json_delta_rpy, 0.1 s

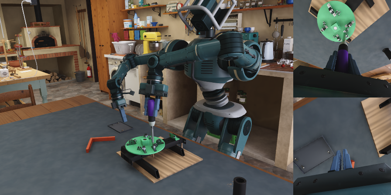R 390 -294 88, -8 26 -96, 30 93 23, 7. L 491 64 242, 32 14 -94, -40 92 0, 29. Base. Camera 1094 800 584, -60 -75 -28, -77 63 -5

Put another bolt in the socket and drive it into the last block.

{"right": {"position": {"x": 1.8, "y": -10.4, "z": -9.0}, "rotation": {"roll": -3.1, "pitch": -1.2, "yaw": 3.3}, "grip": 0.08}, "left": {"grip": 0.00}}
